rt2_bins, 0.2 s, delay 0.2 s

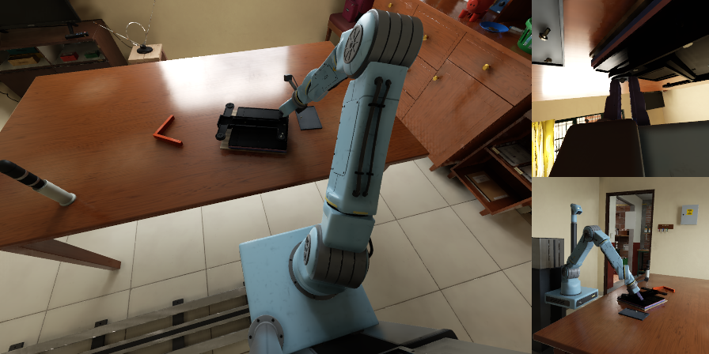R 655 -80 66, 49 33 -81, -56 83 0, 11. Base. Camera 7 168 616, 52 -13 -84, -24 -97 0

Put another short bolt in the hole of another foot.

0 128 128 128 128 128 128 255 128 128 128
